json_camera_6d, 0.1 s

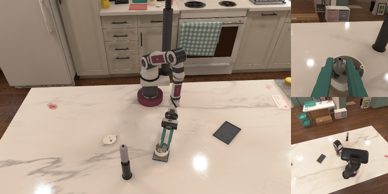R 97 241 1095, -25 86 -44, -96 -17 22, 22. Camera 964, -2 -77 -64
{"arm": {"position": [0.097, 0.241, 1.095], "rotation": [-0.118, -0.481, -0.869, -0.961, -0.165, 0.221], "gripper": 0.022}}

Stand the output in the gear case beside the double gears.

{"arm": {"position": [0.098, 0.225, 1.093], "rotation": [-0.117, -0.481, -0.869, -0.961, -0.166, 0.221], "gripper": 0.022}}
